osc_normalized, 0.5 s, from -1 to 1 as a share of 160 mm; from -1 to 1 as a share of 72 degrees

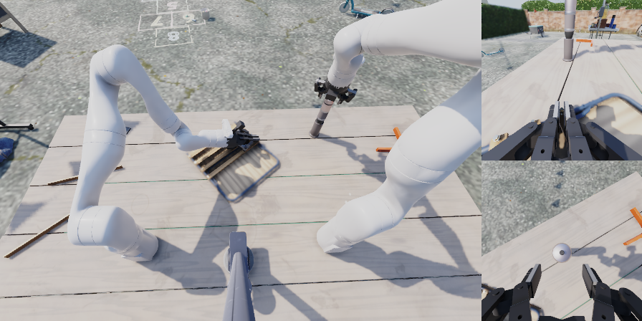R 512 -362 253, 36 -21 -91, -51 -86 0, 63. L 491 -85 45, 24 -90 -36, -97 -26 0, 6. Camera -92 -3 811, 52 -2 -85, -4 -100 0

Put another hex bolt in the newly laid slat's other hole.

[0.000, 0.000, 0.000, 0.000, 0.000, 0.000, -0.47, -0.006, -0.004, 0.000, 0.000, 0.000, 0.000, 0.76]
